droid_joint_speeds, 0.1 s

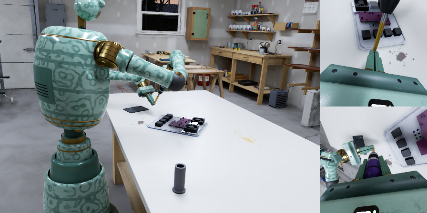R joints 65 46 -49 101 121 -103 -98, 507 -181 210, 4 50 -87, -7 -86 -50, 32. L joints 63 11 -70 70 107 -64 144, 513 -97 86, -6 -74 -68, -100 8 0, 2. Torso joints 306. Base. Camera -716 -1223 557, 72 63 -28, 66 -75 4

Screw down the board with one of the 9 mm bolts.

[0.00, 0.00, 0.00, 0.00, 0.00, 0.00, 0.00, 1.00, 0.00, 0.00, 0.00, 0.00, 0.00, 0.00, 0.00, 1.00, 0.000, 0.000, 0.000, 0.00]
